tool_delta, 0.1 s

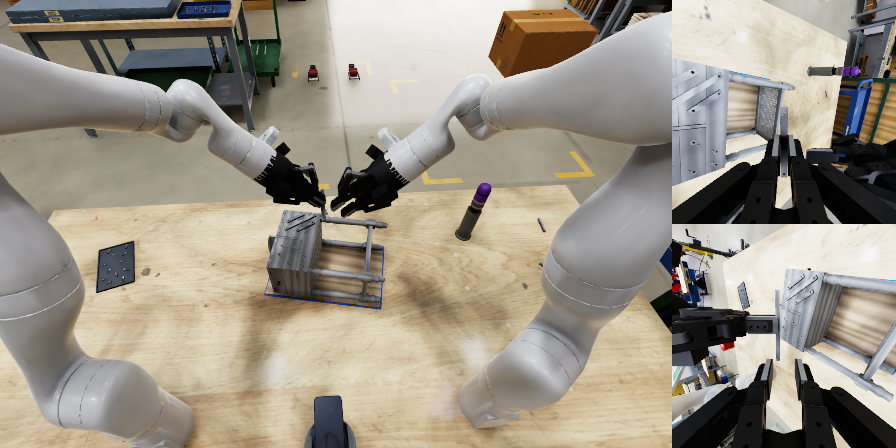R 19 529 485, -70 71 -4, 71 70 6, 25. L -47 546 523, 69 72 4, 72 -69 5, 7. Camera 821, 0 77 63, 100 0 0

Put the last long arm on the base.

R500528476497498497503 L498495495504499511493
